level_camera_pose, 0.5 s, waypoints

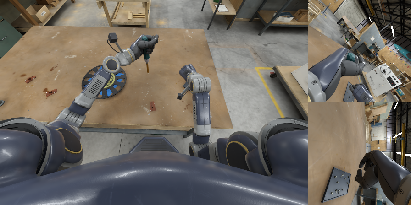R 210 502 431, 47 75 47, -60 -11 79, 0, tips 18 38 105, 19 58 107, 6 44 73, -9 40 64, -21 39 58. L 28 297 442, 100 1 -2, -2 7 -100, 0, tips 35 -65 102, 21 -41 66, 6 -39 66, -9 -33 62, -22 -32 59. Base. Head 0 64. Camera 1351, 0 90 44, 100 0 0
R553626358547575547440489579000t500500500i500500500m500500500r500500500l500500500 L507574360600501498498507400000t500500500i500500500m500500500r500500500l500500500 B500500500 E500500

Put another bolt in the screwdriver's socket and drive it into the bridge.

R570632368517597514459494591002t500497502i499502501m500500502r499500502l500500502 L481579370598502521520507402000i500494489m500495489r498491494l499490490 E499500
